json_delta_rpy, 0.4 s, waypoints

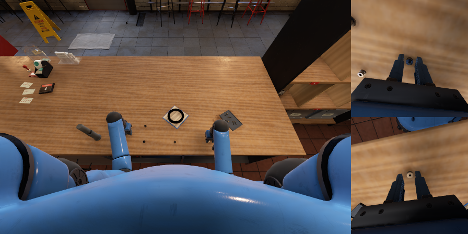R 350 -227 35, 0 0 -100, 0 100 0, 28. L 408 330 16, 0 0 -100, 0 100 0, 28. Base. Head 0 62. Camera 94 0 846, 47 0 -88, 0 -100 0

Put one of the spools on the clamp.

{"left": {"position": {"x": 0.1, "y": 0.0, "z": 0.1}, "rotation": {"roll": 0.0, "pitch": -0.1, "yaw": 0.0}, "grip": 0.10}, "base": {"forward": 0.0, "left": -0.1, "turn_left": 0.0}, "head": {"pan": 0.1, "tilt": 0.1}}
